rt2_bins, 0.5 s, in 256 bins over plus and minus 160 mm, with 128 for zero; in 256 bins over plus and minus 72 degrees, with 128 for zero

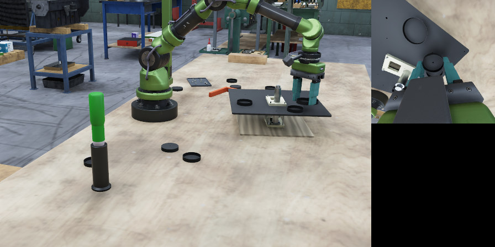R 525 -11 118, -1 0 -100, 85 -52 -1, 51. Camera 563 -1418 504, -28 90 -33, 95 30 1

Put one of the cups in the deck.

0 134 141 114 128 127 130 144
